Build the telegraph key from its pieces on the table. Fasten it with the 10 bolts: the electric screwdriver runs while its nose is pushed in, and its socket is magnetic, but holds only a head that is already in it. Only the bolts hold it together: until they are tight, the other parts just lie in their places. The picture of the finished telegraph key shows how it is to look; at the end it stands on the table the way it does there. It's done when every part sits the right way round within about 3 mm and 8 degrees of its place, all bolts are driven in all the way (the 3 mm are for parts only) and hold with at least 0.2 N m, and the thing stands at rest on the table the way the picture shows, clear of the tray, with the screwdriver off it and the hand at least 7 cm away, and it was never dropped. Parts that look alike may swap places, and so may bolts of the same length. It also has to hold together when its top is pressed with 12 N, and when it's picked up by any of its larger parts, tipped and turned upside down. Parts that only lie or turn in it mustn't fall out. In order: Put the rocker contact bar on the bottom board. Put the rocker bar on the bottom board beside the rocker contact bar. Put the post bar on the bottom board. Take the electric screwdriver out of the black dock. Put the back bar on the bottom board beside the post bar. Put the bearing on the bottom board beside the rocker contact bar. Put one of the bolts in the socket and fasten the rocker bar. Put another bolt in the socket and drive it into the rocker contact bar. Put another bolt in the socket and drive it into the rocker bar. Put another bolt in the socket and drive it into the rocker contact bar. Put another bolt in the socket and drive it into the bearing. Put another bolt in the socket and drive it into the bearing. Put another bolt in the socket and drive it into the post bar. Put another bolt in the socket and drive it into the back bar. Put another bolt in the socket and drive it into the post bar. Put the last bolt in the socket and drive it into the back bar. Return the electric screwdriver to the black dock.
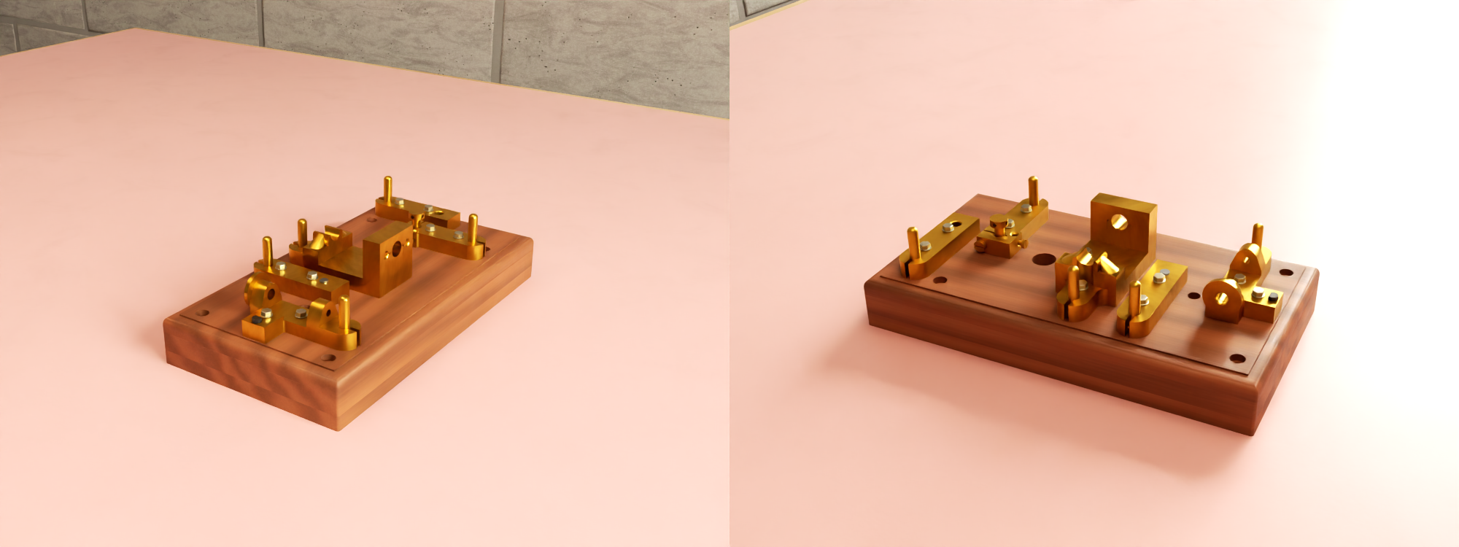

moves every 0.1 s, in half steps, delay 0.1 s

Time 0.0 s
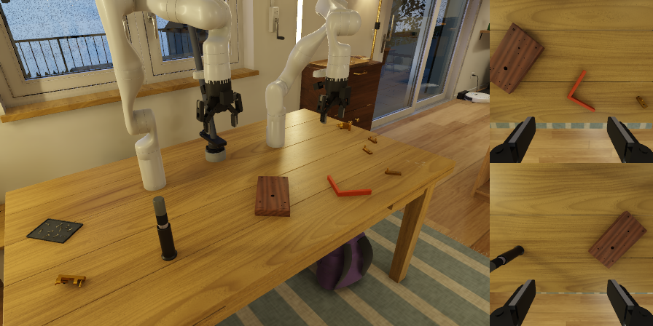C529 R478590469497600505581499559085e408498499 L578600513504600500578497562085e585512590

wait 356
R499500498500502500500 L503502500
R498500497500504500500 L506502501500498500500
R490502490500510500500 L516510505500496500500
R480504480500522500500 L533520510500492500500
R469508466500534500460 L552530515500486500460
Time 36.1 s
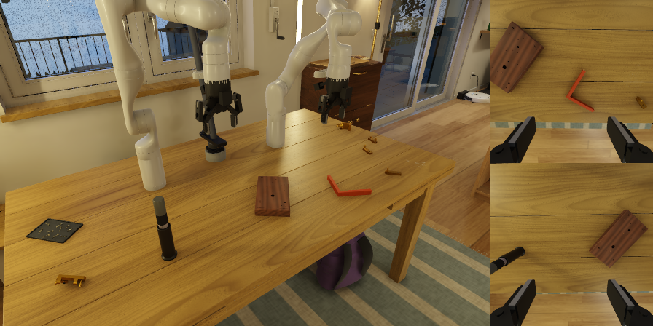C529 R477591469497600505583499556085e408498500 L579601514504600500578497563085e586512591

R460508455500544500460 L569536517500482500460
R454510444500554500460 L580544521500480500460
R453510440500556500460 L587552524500478500470
R452512438500556500474 L588556523500476500500
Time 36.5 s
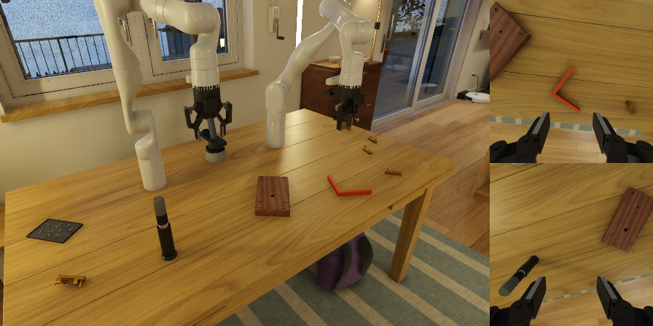C529 R469592460499600506596500527054e406498501 L593609518504600501569496572045e591514593

R451510437500558500500 L588556523500476500500
R449508438500558500500 L587554521499476498500
R445506439500556500500 L588554523499476498500
R443506446500556500500 L585556525500478500500
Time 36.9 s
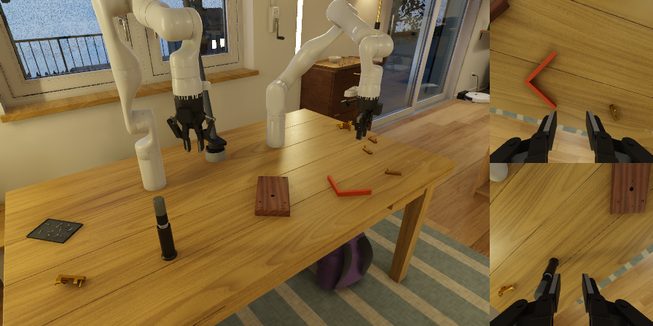C529 R459594447501600506599500484028e405498499 L612621522503600502555497583038e599519595

R436508451500558500500 L585554528500478500500
R432510459500558500500 L584552526499478498500
R431510463498556501500 L588548525499476498500
R430508466497556500500 L588548525499476498500
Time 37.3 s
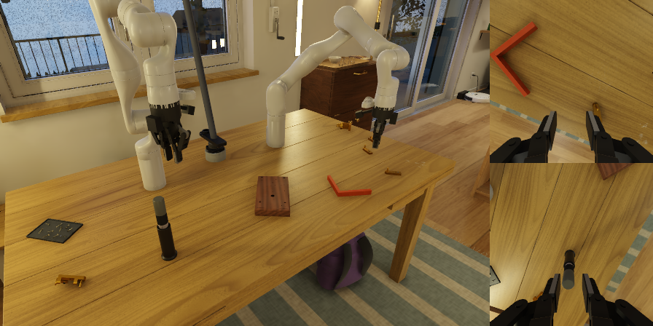C529 R447596437504600506583500444028e403499497 L630632528503600502541497591038e608526597

R430508468497556500500 L586548527499478498500
R431510470498556501500 L573552522500482500500
R438510469494554502500 L561554516500484500500
R441510467489552506500 L540556509499488498500
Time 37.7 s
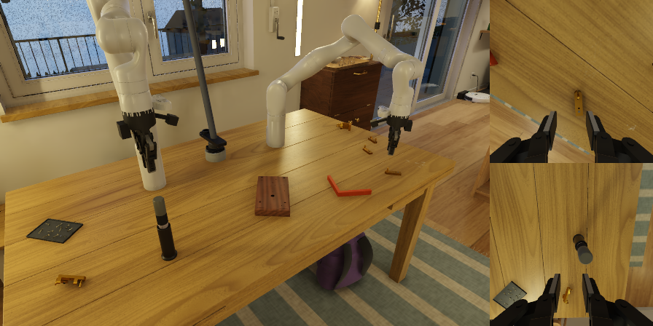C529 R433598429505600502553499415028e401498498 L648643533502600503525497597038e616535598

R443506466487552510500 L522554506
R445508465486550511500 L508546504502498499500
R444512460487550513500 L503536500e514522499
R444512460487550515500 L502524496499500498500
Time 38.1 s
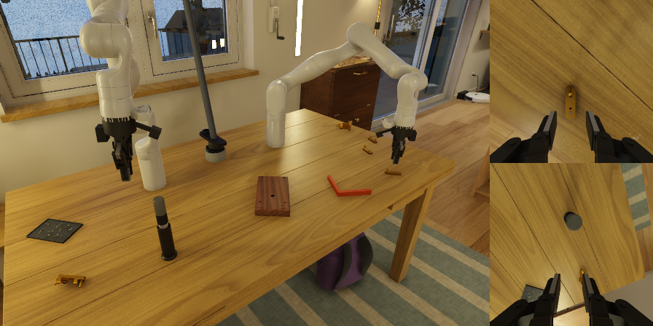C529 R421600421499600493516493402028e402498498 L654655535502600503520497598038e621542596

R444510457488550517500e525508473 L503516500
R445508459488550517500
R447510460492552519500 L500500500
R447508460493552518500
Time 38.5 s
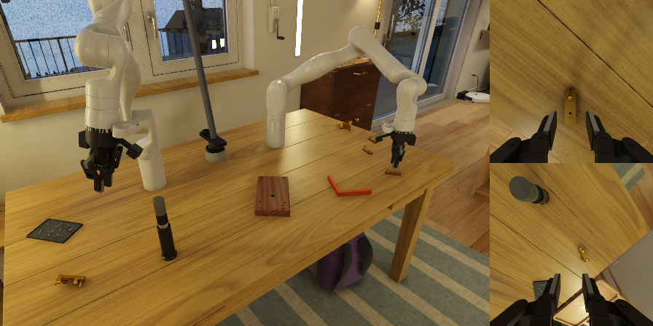C529 R409603411484598488479484403028e406500492 L654658535503600503520497598038e623544597

R448510462495552519500
R448508462496552521500
R449510461499552521500
R448510459500554520500
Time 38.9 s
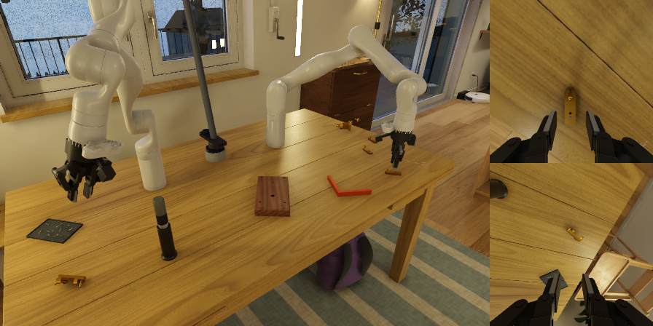C529 R397605402467594494446476419028e412506478 L654658535503600503520497598038e622544597

R449510461502554519500
R452510464503552518500
R456510466505548516500
R461512467507546515500
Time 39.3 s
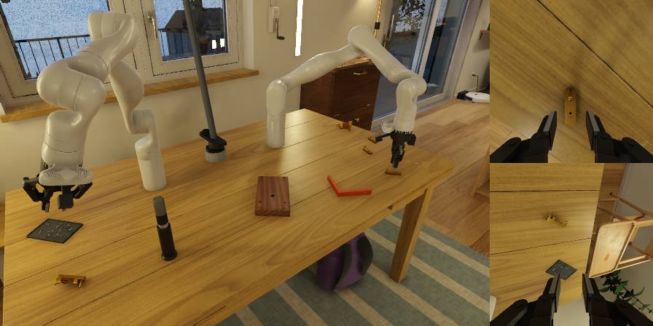C529 R386607394455589511423467446028e416519458 L654658535503600503520497598038e622544597

R462518471507542512500
R469526476507534509500
R478536484505522506500
R487546493502512503500
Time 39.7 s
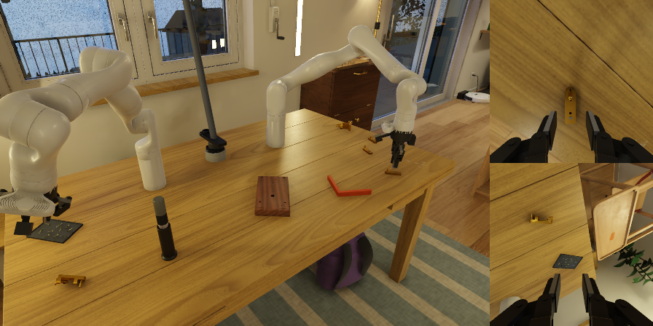C529 R378610387453584529413461470028e415538439 L654658535503600503520497598038e622544597

R492554499
R497558502
R498558501
R500556500500500500500
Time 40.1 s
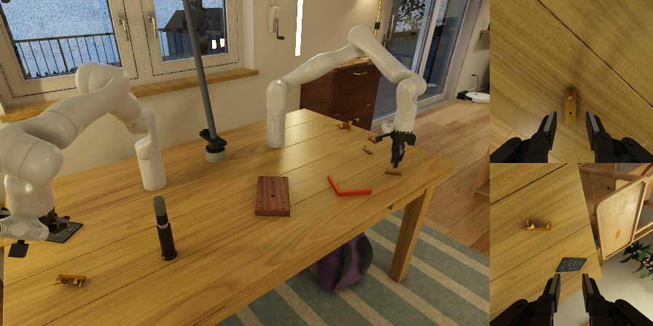C529 R375621386454582532412460474028e414544435 L654658535503600503520497598038e622544597

R503556500
R506558501
R504558499
R500556500
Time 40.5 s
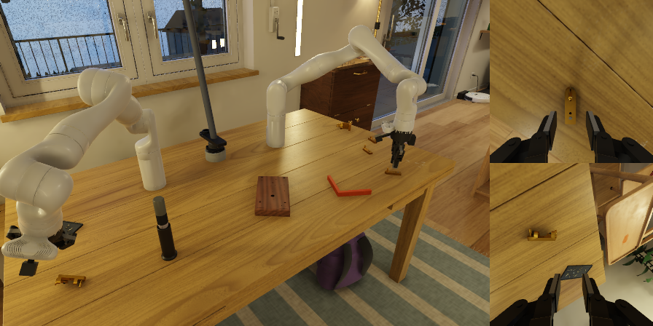C529 R376634386453582533412460474028e415547433 L654658535503600503520497598038e622544597

R500554500
R502554499
R502554499
R503552500
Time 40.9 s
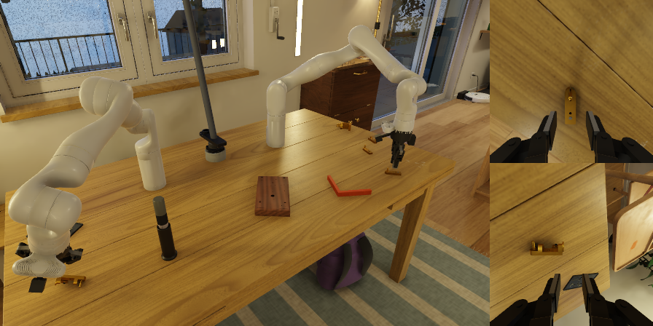C529 R376646386454582533412460474028e416552430 L654658535503600503520497598038e622544597

R502544499
R502530499
R499516498
R499506498
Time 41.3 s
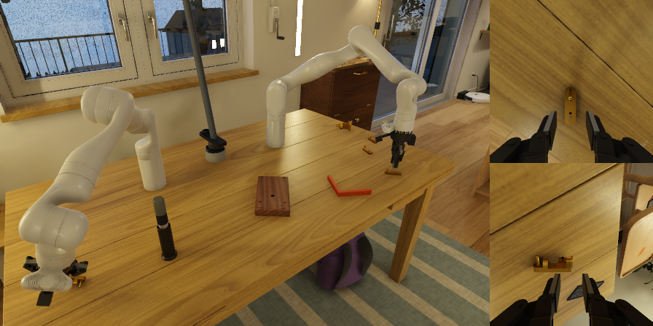C529 R376655386453582533412460474028e416557428 L654658535503600503520497598038e622544597

hold
hold
hold
hold
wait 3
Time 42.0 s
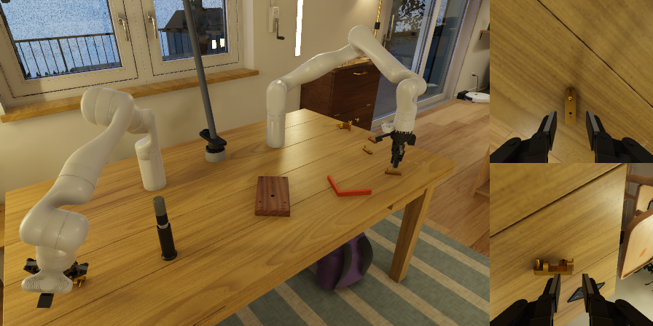C529 R376656386454582532412460474028e416557428 L654658535503600503520497598038e622544597

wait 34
L500502500
R496504501 L500506500
R494512502502500499500 L499514498
R490520503503502500500 L500524497
R488526504503502500500 L499530496
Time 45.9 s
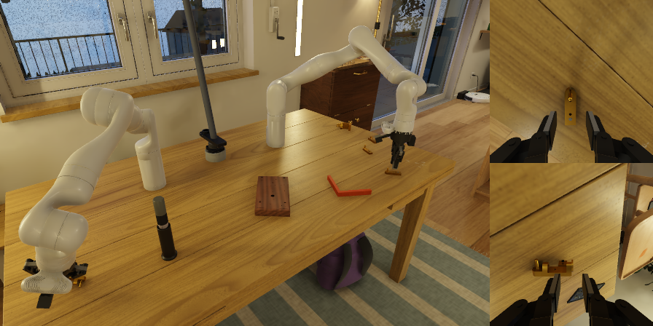C529 R376657386454582533412461474028e416557428 L654660535503600503520497598038e623545596

R486528505 L500532497
R486524505502500499500 L502526499
R489520506502500499500 L502518499
R491516507
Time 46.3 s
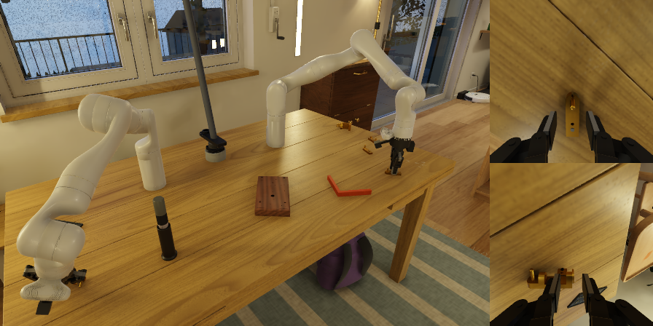C529 R373662387454582534412461474028e414561426 L654665534503600503520497598038e625548595

R493516508 L500502500
R495512506500500500500 L501500502500500500471
R495508504
R496504501 L500500500
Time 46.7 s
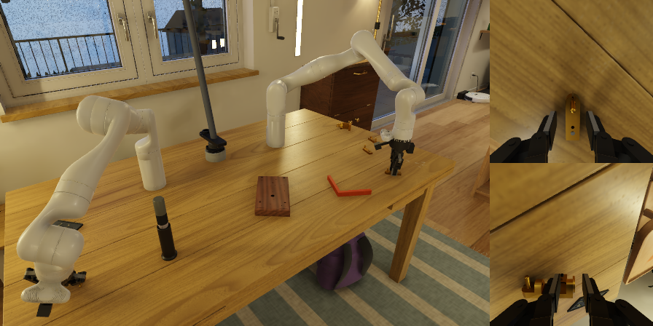C529 R371666389454582535411462474028e414562426 L654667534503600503520497598038e625549594

hold
R500500500
R502500499500500500472
hold
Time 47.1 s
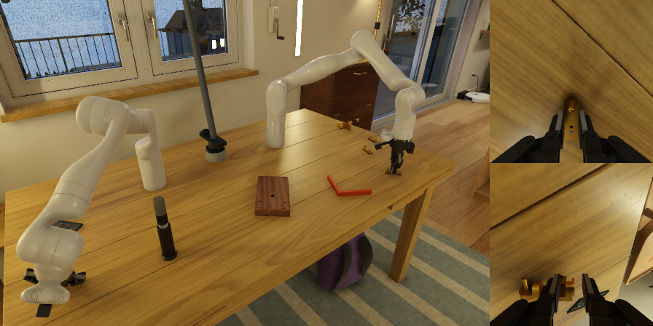C529 R371666389454582535411462474028e413562426 L655667534503600503519497598017e625549594

hold
hold
hold
hold
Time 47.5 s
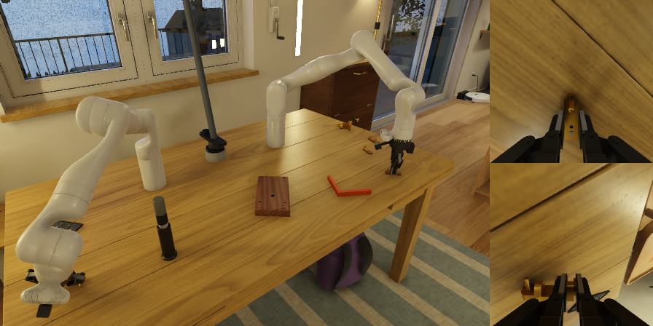C529 R371666389455582535411462474010e413562425 L654667534503600503520497598017e625549594

R498500501
hold
hold
hold
R500500500
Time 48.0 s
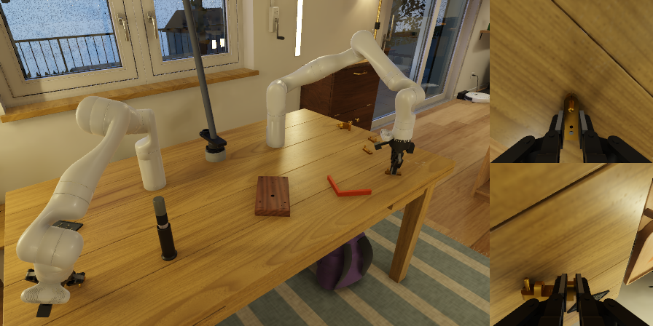C529 R371666389454582535411462474010e413562426 L654667534503600503520497598017e625549594

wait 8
L500498500
R500498500 L500496500
R500490500 L500484500500498500500
R500482500 L499466498
R503474500 L492454496500492500500
R502472503499502498500 L481450495500484500500
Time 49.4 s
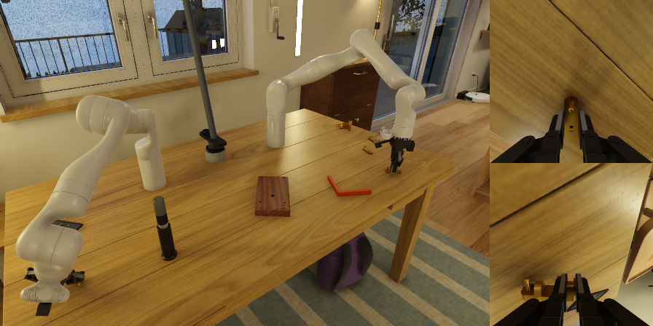C529 R371665389454582535411461474010e413561426 L654663534503600503519497598017e624547595

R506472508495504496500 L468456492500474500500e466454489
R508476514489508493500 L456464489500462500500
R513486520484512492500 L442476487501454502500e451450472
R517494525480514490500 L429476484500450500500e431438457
